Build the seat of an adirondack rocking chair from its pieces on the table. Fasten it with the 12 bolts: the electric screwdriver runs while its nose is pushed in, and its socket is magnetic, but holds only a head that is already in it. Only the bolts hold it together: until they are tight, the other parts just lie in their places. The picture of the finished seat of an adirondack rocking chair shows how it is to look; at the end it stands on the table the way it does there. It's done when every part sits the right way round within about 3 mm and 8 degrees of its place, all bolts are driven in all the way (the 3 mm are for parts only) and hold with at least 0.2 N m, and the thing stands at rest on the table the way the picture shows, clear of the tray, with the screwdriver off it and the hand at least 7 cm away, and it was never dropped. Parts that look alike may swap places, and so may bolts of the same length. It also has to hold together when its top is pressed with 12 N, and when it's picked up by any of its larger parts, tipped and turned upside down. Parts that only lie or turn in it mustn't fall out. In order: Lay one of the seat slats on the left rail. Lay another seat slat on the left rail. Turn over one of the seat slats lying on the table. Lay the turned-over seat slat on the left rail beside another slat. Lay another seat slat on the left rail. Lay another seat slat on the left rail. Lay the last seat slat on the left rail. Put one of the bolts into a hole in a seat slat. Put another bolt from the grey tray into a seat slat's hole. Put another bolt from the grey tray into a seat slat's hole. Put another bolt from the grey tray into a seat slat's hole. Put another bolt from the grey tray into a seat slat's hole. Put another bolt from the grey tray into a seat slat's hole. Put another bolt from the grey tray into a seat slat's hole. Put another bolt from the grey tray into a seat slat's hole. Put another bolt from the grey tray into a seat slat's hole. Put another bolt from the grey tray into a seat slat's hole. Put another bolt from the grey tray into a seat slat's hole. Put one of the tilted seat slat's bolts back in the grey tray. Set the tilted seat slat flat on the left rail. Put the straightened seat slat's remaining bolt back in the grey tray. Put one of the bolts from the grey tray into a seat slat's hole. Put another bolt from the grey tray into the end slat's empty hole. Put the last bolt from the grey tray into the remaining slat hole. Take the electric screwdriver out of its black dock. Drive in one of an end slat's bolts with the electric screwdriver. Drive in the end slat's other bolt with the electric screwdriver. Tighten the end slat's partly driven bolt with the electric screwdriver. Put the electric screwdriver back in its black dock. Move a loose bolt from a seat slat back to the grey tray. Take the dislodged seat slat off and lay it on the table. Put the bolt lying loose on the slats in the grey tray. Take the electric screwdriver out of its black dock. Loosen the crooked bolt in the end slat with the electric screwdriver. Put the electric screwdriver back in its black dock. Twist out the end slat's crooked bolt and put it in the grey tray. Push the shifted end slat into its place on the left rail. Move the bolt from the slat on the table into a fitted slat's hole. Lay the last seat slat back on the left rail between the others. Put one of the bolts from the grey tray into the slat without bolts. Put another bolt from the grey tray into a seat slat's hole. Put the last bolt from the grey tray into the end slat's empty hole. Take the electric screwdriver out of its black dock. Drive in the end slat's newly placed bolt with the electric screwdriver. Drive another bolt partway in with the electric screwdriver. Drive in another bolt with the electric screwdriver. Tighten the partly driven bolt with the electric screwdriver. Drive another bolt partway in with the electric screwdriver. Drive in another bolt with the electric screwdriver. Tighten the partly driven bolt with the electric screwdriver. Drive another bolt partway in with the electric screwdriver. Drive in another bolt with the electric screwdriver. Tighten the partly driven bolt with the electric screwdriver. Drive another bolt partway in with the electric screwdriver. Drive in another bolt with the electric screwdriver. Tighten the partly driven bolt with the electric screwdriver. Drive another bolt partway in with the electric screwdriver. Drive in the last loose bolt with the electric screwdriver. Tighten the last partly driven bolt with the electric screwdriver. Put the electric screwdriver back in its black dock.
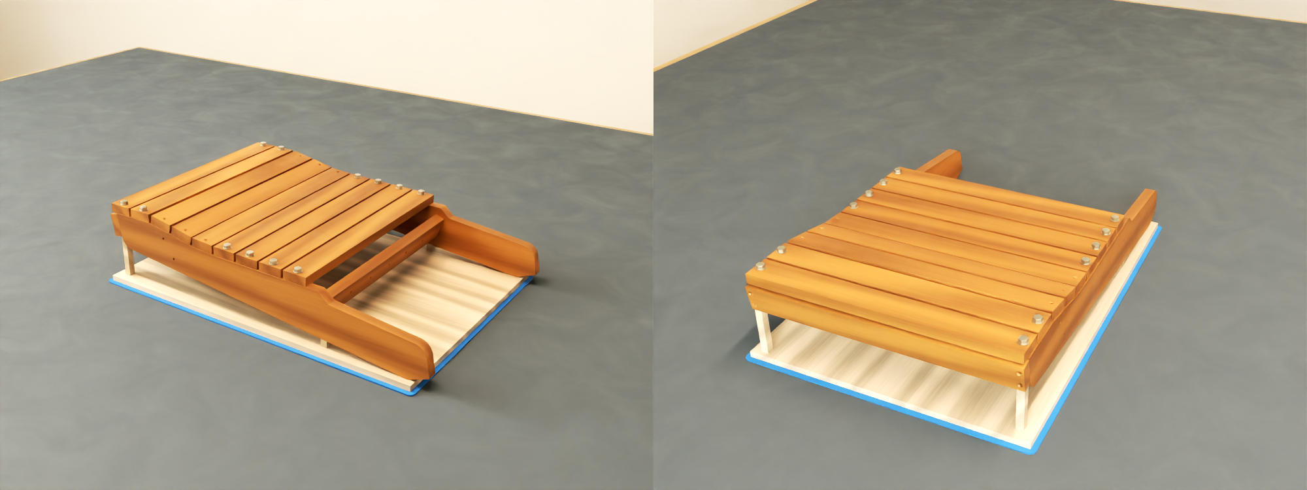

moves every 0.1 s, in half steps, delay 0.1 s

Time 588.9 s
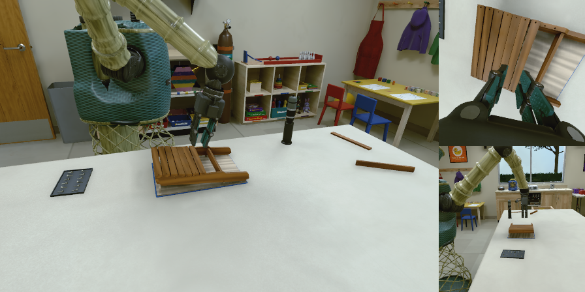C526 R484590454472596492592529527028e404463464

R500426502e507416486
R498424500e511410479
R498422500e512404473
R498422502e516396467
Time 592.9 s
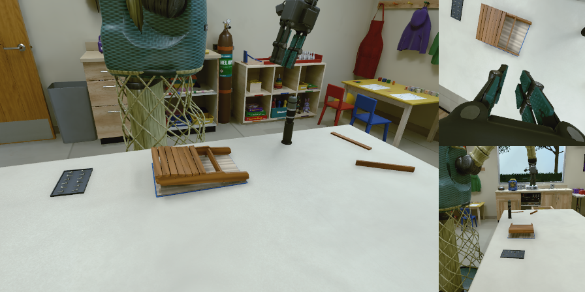C526 R546526452473596490590529533028e465399455

R563502550500488500500 B499500551
R564500556498488500500 B499500561
R548496555498490500500 B500500568
R531494548500492500500 B500500572
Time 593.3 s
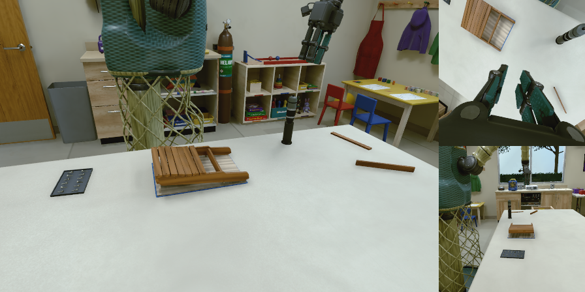C526 R576527479475596484580529552028e497398467

R520496533 B499500571
R507500512500498498500 B500500567
R493500488502500498500 B500500558
R482498469502504498500 B500500546
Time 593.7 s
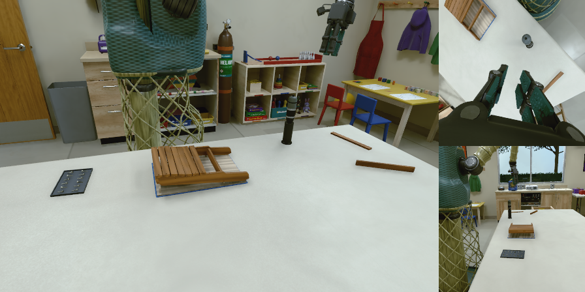C526 R604526519480595478565530570028e530398488

R473498452500508500500 B500500533
R466498436500510500500 B500500518
R463498426500512500500e451504447
R463500428500512500500
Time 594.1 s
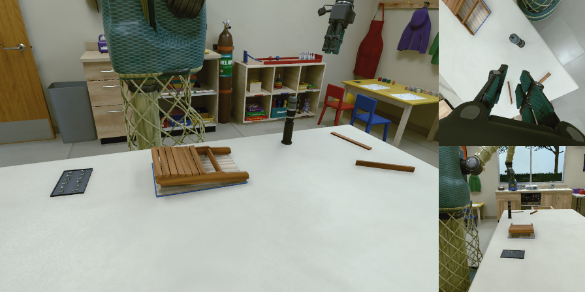C526 R608526528481596477561530573028e536398492

R473500450500508500500
R487498477500504500500
R496498494498502500500
hold
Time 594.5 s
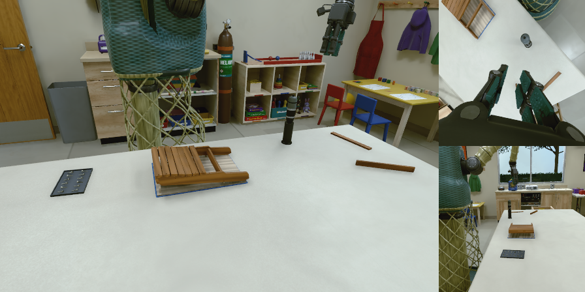C526 R602527516480596479566529570028e528399484

hold
hold
R500500498
hold
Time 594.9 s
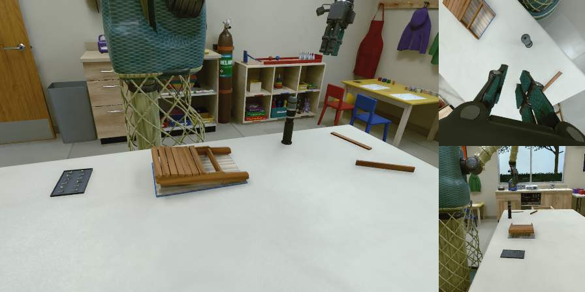C526 R601526516480596479566529569028e528398484

hold
hold
hold
hold
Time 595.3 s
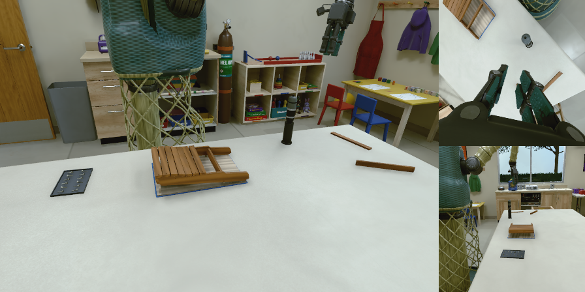C526 R602526516480596479566529569028e528398484

hold
R500500502
hold
hold
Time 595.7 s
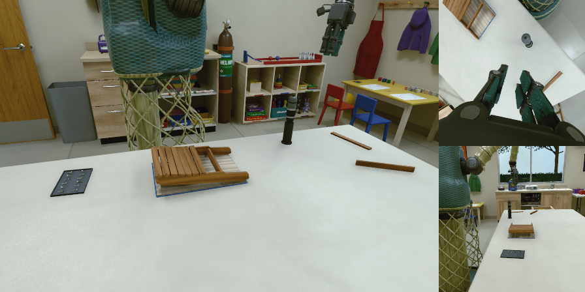C526 R602527516480596479566529569028e528398484

hold
hold
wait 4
R500500500500500500506
R506512502
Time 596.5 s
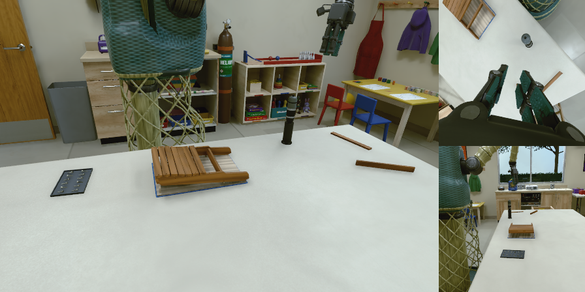C526 R602527516480596479566529569028e528398485

R516528505
R531548510502502498500
R545568513504506494500
R551580511503508492500e560548504
